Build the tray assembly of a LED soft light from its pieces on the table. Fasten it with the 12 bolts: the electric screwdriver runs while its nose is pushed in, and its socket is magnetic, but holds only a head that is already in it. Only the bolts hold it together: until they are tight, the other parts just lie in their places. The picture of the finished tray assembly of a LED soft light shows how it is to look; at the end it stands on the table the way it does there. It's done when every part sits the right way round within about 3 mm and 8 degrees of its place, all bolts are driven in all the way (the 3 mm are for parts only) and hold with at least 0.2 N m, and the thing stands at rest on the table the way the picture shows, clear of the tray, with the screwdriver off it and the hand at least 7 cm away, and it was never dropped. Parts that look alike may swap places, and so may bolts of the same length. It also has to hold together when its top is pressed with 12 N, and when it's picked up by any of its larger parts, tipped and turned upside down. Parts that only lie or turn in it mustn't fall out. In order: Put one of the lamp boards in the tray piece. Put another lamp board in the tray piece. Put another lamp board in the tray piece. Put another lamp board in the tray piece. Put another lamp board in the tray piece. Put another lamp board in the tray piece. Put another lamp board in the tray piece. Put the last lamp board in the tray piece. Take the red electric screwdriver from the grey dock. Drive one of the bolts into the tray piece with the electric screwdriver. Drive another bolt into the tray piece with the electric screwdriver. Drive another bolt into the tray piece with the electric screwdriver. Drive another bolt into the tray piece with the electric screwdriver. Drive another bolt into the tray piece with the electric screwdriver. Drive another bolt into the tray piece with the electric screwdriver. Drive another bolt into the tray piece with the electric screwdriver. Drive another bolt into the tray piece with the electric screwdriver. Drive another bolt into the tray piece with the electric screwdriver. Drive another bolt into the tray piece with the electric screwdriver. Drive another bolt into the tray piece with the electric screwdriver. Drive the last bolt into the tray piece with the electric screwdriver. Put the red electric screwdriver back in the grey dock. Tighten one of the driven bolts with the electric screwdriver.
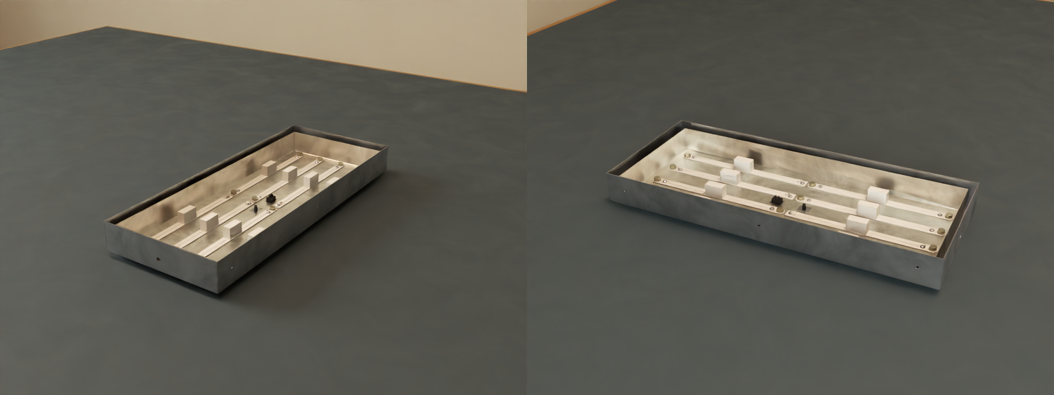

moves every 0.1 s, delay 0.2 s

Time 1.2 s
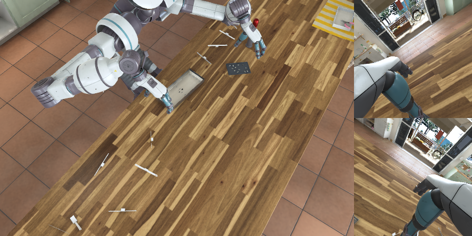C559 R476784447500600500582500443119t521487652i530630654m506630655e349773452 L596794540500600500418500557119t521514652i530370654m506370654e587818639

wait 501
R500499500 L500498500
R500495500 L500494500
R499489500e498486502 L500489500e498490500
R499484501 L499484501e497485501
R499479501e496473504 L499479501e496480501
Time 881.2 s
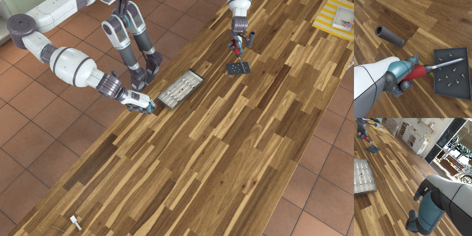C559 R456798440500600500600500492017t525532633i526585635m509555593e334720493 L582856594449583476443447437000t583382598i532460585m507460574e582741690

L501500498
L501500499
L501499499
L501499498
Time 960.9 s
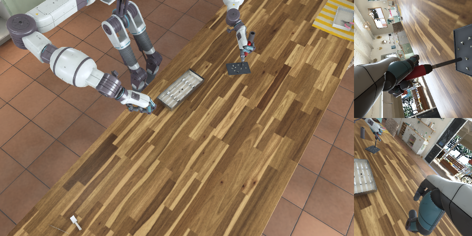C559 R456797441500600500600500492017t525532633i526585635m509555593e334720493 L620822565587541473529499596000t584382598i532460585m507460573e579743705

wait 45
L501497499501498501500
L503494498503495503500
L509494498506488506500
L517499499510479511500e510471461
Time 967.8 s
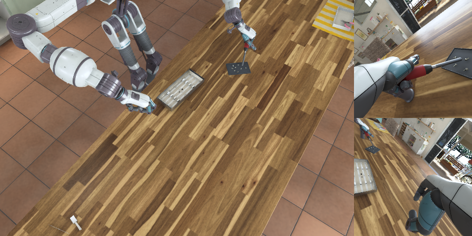C559 R456797440500600500600500492017t525532633i526585635m509555593e333720493 L616856613510599510405507529000t584382598i532460585m507460573e573751719

hold
hold
hold
hold
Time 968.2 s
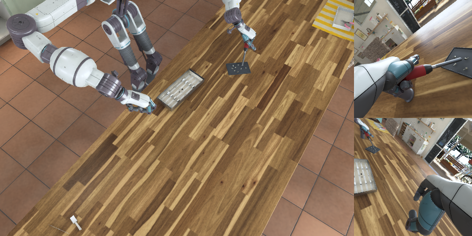C559 R456798440500600500600500492017t525532633i526585635m509555593e334720493 L616857613510599510405506529000t584382598i532460585m507460573e573751718

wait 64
L500500499
L500502498
L499504496
L498505495
L498504495
L498503496
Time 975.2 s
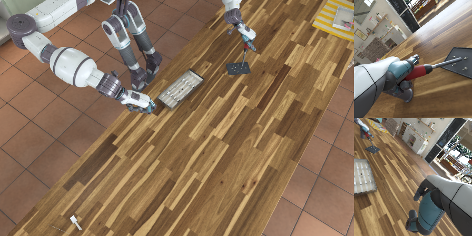C559 R456797440500600500600500492017t525532633i526585635m509555593e334720493 L616858612510599510405506529000t584382598i532460585m507460573e574752717

L498501497
L499500497e502499496
L499500496
L499500496
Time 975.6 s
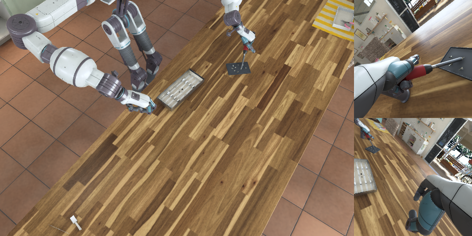C559 R456798440500600500600500492017t525532633i526585635m509555593e334720493 L615860611510599510405506529000t584382598i532460584m507460573e574753716

L499500496
L499500496
L499500495
L499500495
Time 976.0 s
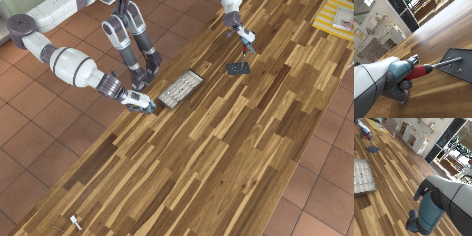C559 R456798440500600500600500492017t525532633i526585635m509555593e334720493 L615860609510599510405506529000t584382598i532460584m507460573e575753714

L498500493
L497500491
L497500491
L497500492
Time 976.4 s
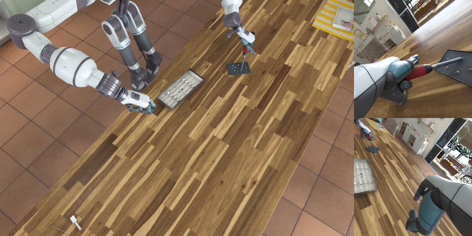C559 R456797440500600500600500492017t525532633i526585635m509555593e334720493 L615860607509599509405506529000t584382598i532460584m507460573e575754712

L497500493
L498500493
L499499495
L500499497
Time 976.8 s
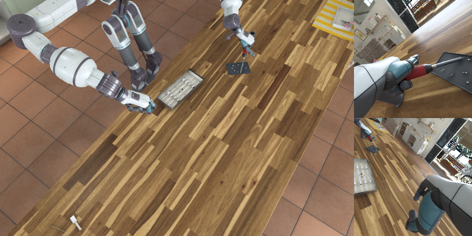C559 R456798440500600500600500492017t525532633i526585635m509555593e334720493 L613860603509599509405506529000t584382598i532460584m507460573e575755709

L500499497e502498494
hold
L499499498
L499500498
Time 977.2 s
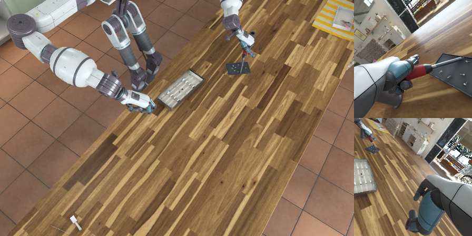C559 R456798441500600500600500492017t525532633i526585635m509555593e334720493 L613860602509599509405506529000t584382598i532460584m507460573e576755708

L499499498
L500498498
L500497499
L500496500
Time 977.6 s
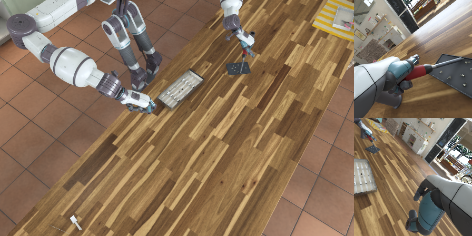C559 R456797441500600500600500492017t525532633i526585635m509555593e334720493 L613860601509599509405506529000t584382598i532460584m507460573e576755708

L500495501
L501493502
L501491505
L501490507
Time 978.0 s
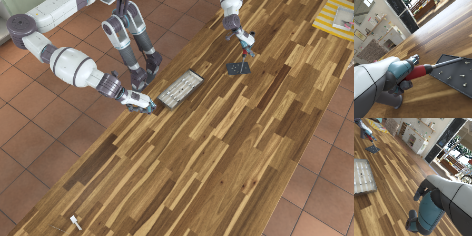C559 R456798440500600500600500492017t525532633i526585635m509555593e333720493 L613859601510599510405506529000t584382598i532460584m507460573e576754708

L501491506
L501493504
hold
L500498500
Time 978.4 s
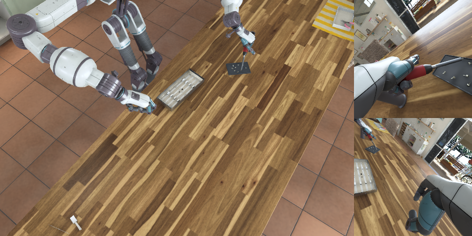C559 R456797441500600500600500492017t525532633i526585635m509555593e333720493 L613855604510599510405506529000t584382598i532460584m507460573e576753711

hold
hold
hold
hold
hold
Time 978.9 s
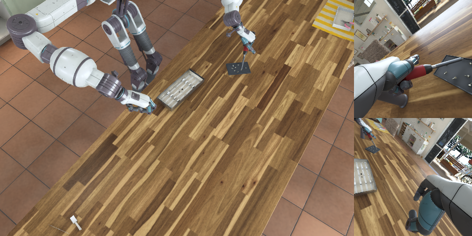C559 R456797440500600500600500492017t525532633i526585635m509555593e334720493 L614855604510599510405506529000t584382598i532460584m507460573e576752711

hold
hold
hold
hold
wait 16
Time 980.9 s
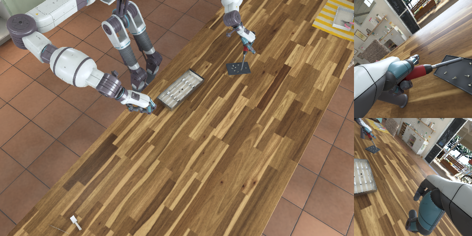C559 R456798440500600500600500492017t525532633i526585635m509555593e334720493 L614855604510599510405506529000t584382598i532460584m507460573e576752711

hold
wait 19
L500498500
L500493500
L498486499
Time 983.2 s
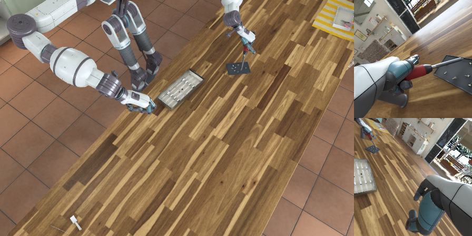C559 R456798440500600500600500492017t525532633i526585635m509555593e334720493 L614855604510599510405506529000t584382598i532460584m507460573e576752711

L494474495502504501500e503485501
L491464490506510501500
L491460481510517501500
L491464473515522502500e510475477
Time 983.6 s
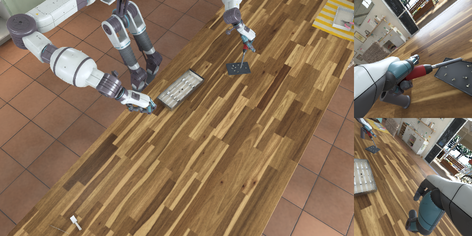C559 R457797441500600500600500492017t525532633i526585635m509555593e334720493 L612847603510599512406505533000t584382598i532460584m507460573e576750712

L491467465517526500500
L492468460518527498500
L487472457517527495500e510478453
L482473454516527492500
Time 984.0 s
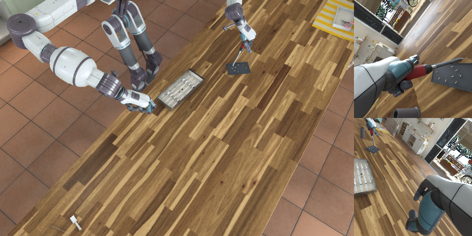C559 R456797440500600500600500492017t525532633i526585635m509555593e333720493 L609833592517594528422495562000t584382598i532460584m507460573e580740704

L474475454514526490500e506480451
L467478456512525488500
L462479459509524487500e501486457
L459481463507523486500
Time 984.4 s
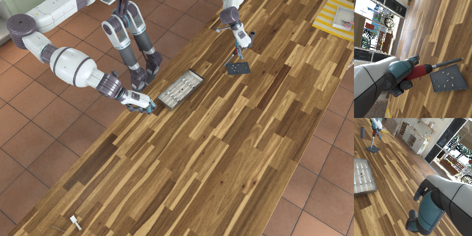C559 R456798440500600500600500492017t525532633i526585635m509555593e334720493 L601822574541583539449486585000t584382598i532460584m507460573e583731684

L456485467504523486500e498490465
L453487471502522486500
L450488477499522485500e496495474
L448489482497522485500
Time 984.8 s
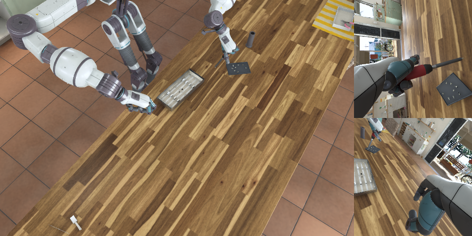C559 R456798440500600500600500492017t525532633i526585635m509555593e334720493 L585814558569568527477485596000t584382598i532460584m507460573e583726667

L446491487495523486500
L444496492494523487500e498507486
L444500495492521489500
L446505496492518492500e496517485
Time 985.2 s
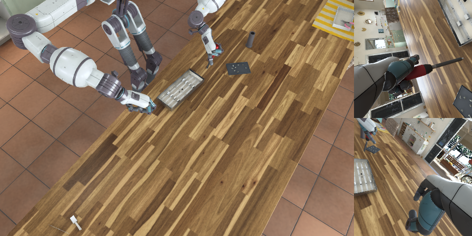C559 R456798440500600500600500492017t525532633i526585635m509555593e334720493 L564810550586551499507491599000t584382598i532460584m507460573e582726658

L454514497494512495500
L464521497496507497500
L478527498498504499500e494525485
L492525499
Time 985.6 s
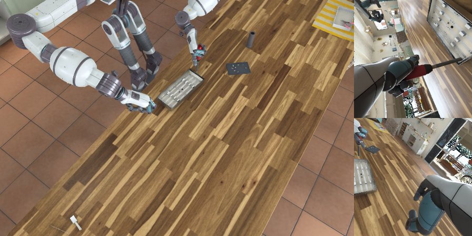C559 R456797440500600500600500492017t525532633i526585635m509555593e333720493 L543812547588540475528499596000t584382598i532460584m507460573e581733651

L499518500
L500512501
hold
L499501500501500501500
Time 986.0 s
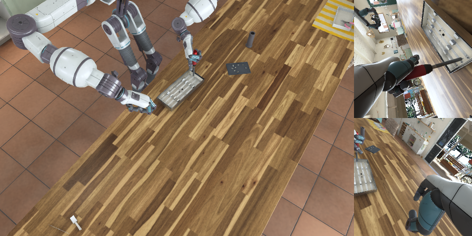C559 R457798440500600500600500492017t525532633i526585635m509555593e334720493 L540822546588538472530500595000t584382598i532460584m507460573e579742647

hold
hold
hold
hold
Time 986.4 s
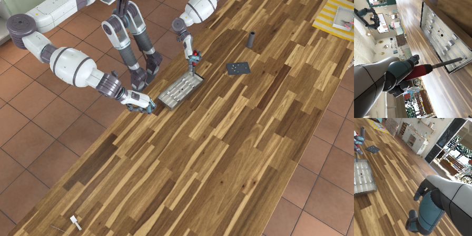C559 R456798440500600500600500492017t525532633i526585635m509555593e333720493 L539823546588539473530499595000t584382598i532460584m507460573e579743647

hold
hold
hold
hold
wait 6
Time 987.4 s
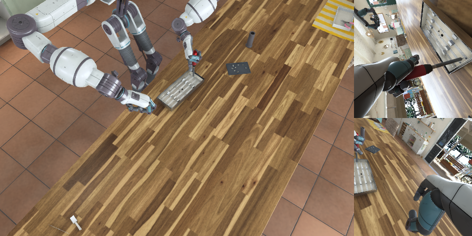C559 R456798440500600500600500492017t525532633i526585635m509555593e334720493 L540823546588539473530499595000t584382598i532460584m507460573e579743647

hold
hold
hold
hold
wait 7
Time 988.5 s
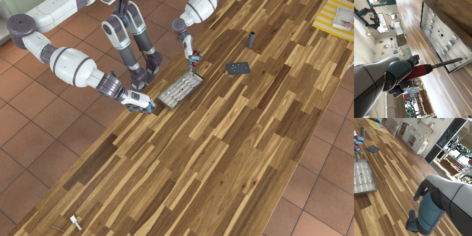C559 R456798440500600500600500492017t525532633i526585635m509555593e334720493 L540823546588539473530499595000t584382598i532460584m507460573e579743647

hold
hold
hold
hold
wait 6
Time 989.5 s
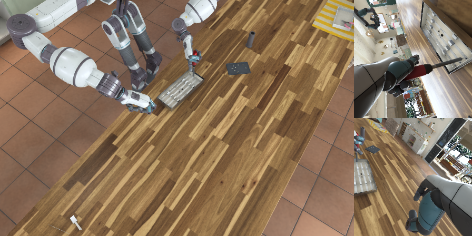C559 R456798440500600500600500492017t525532633i526585635m509555593e334720493 L540823546588539473530499595000t584382598i532460584m507460573e579743647

hold
hold
hold
hold
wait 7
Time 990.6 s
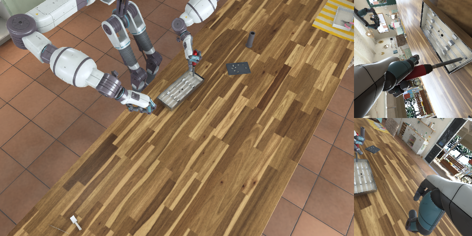C559 R456798440500600500600500492017t525532633i526585635m509555593e334720493 L540823546588539473530499595000t584382598i532460584m507460573e579743647

hold
hold
hold
hold
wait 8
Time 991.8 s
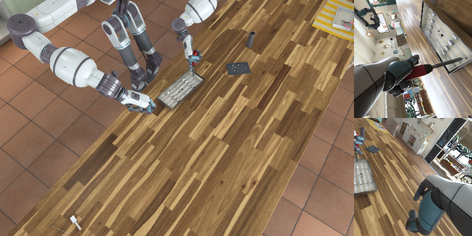C559 R456798440500600500600500492017t525532633i526585635m509555593e334720493 L540823546588539473530499595000t584382598i532460584m507460573e579743647

hold
hold
hold
hold
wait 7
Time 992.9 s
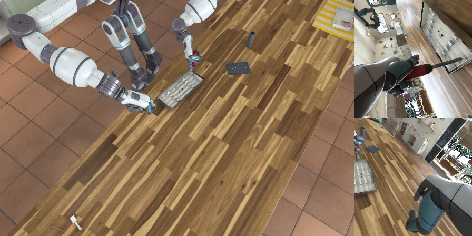C559 R456798440500600500600500492017t525532633i526585635m509555593e334720493 L540823546588539473530499595000t584382598i532460584m507460573e579743647

hold
hold
hold
hold
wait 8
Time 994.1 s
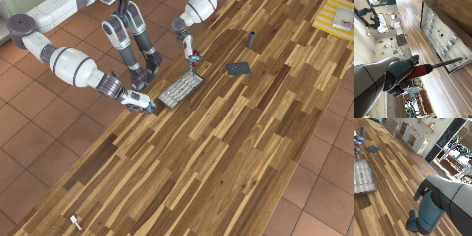C559 R456798440500600500600500492017t525532633i526585635m509555593e334720493 L540823546588539473530499595000t584382598i532460584m507460573e579743647

hold
hold
hold
hold
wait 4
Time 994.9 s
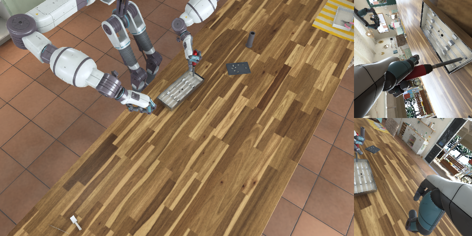C559 R456798440500600500600500492017t525532633i526585635m509555593e334720493 L540823546588539473530499595000t584382598i532460584m507460573e579743647

hold
hold
hold
hold
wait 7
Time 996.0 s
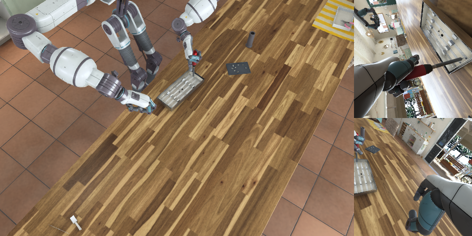C559 R456798440500600500600500492017t525532633i526585635m509555593e334720493 L540823546588539473530499595000t584382598i532460584m507460573e579743647

hold
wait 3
L500500501
hold
L501500502
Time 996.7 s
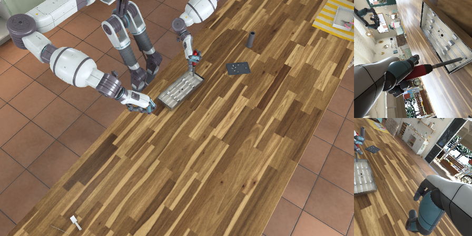C559 R456798440500600500600500492017t525532633i526585635m509555593e334720493 L540823546588539473530499595000t584382598i532460584m507460573e579743647

L501500503
L501501503
L500502502
L500502500e500499498
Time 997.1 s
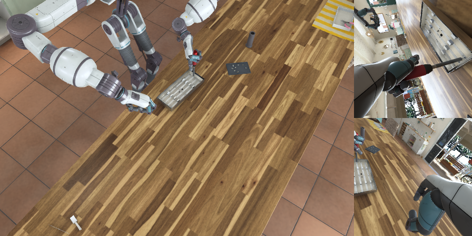C559 R456798440500600500600500492017t525532633i526585635m509555593e334720493 L540823547588539473530499595000t584382598i532460584m507460573e579743648

L500502500
L500502500
L500502500
L500503500
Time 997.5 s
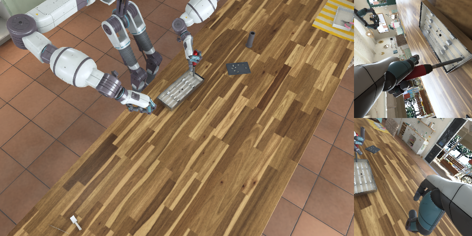C559 R456798440500600500600500492017t525532633i526585635m509555593e334720493 L540824547588539473530499595000t584382598i532460584m507460573e579743648

L500499500
hold
hold
hold
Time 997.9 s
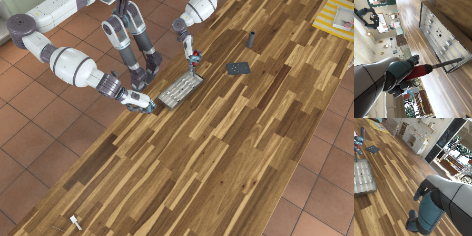C559 R456798441500600500600500492017t525532633i526585635m509555593e334720493 L540824547588540473530499595000t584382598i532460584m507460573e579743648

hold
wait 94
L500498500
hold
L500497500
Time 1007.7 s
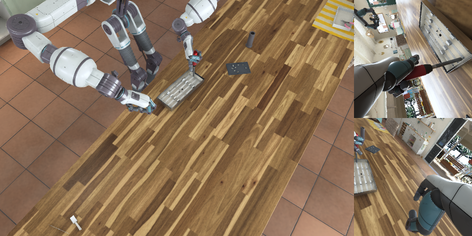C559 R456798440500600500600500492017t525532633i526585635m509555593e333720493 L540824547588539473530499595000t584382598i532460584m507460573e579743648

hold
hold
L499501500
L500502500
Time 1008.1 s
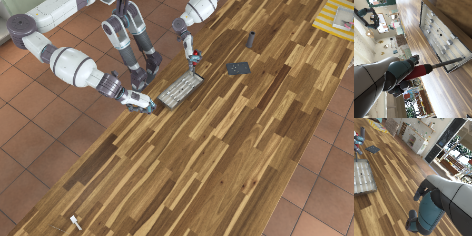C559 R456798440500600500600500492017t525532633i526585635m509555593e333720493 L540823547588539473530499595000t584382598i532460584m507460573e579743648

L500503500
L500502500
L500499500
L500499500
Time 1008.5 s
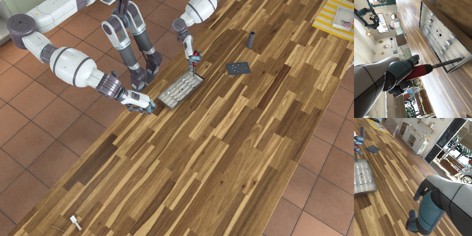C559 R456798440500600500600500492017t525532633i526585635m509555593e333720493 L540824547588539473530499595000t584382598i532460584m507460573e579744648

hold
hold
hold
hold
hold
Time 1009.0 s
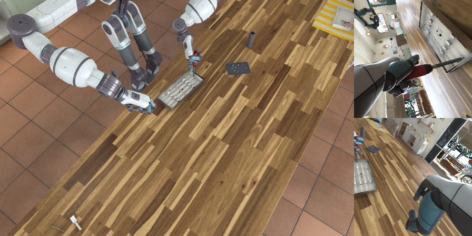C559 R456798440500600500600500492017t525532633i526585635m509555593e334720493 L540824547588539473530499595000t584382598i532460584m507460573e579744648

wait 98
L500498501
hold
L499498500
hold
L498499500
L499500501
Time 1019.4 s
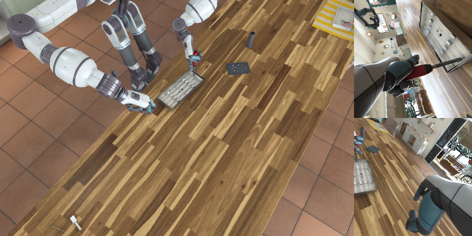C559 R456798440500600500600500492017t525532633i526585635m509555593e333720493 L540823547588539473530499595000t584382598i532460584m507460573e579743648

L499501500
L500502500
L500502500
L500502500
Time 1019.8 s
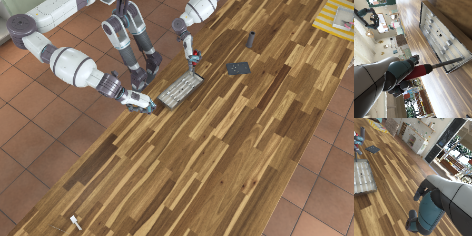C559 R456798440500600500600500492017t525532633i526585635m509555593e334720493 L540824547588539473530499595000t584382598i532460584m507460573e579744648

L500502500
L500502500
hold
L499501500
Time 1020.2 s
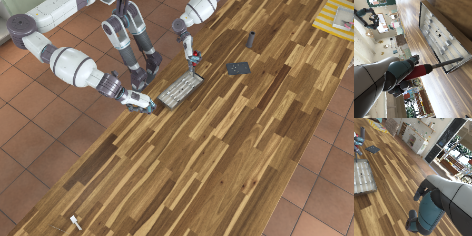C559 R456798440500600500600500492017t525532633i526585635m509555593e333720493 L540825547588539473530499595000t584382598i532460584m507460573e579745648

hold
hold
L500500500
L500499500
hold
